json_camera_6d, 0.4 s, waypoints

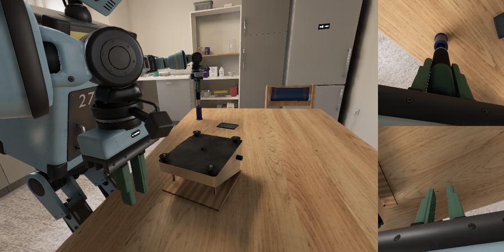R -90 108 317, 7 94 34, -43 34 -84, 20. L 60 -244 1292, 7 94 34, 25 31 -92, 33. Base. Camera 419, -7 -94 -34
{"right": {"position": [-0.090, 0.108, 0.317], "rotation": [0.898, 0.093, -0.430, -0.435, 0.335, -0.836], "gripper": 0.020}, "left": {"position": [0.060, -0.244, 1.292], "rotation": [0.967, -0.144, 0.209, 0.245, 0.312, -0.918], "gripper": 0.033}, "base": [0.000, 0.000, 0.000]}

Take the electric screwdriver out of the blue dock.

{"right": {"position": [-0.091, 0.109, 0.317], "rotation": [0.898, 0.093, -0.430, -0.435, 0.336, -0.836], "gripper": 0.020}, "left": {"position": [0.054, -0.298, 1.242], "rotation": [0.979, -0.128, 0.161, 0.195, 0.317, -0.928], "gripper": 0.023}, "base": [0.000, 0.000, 0.000]}
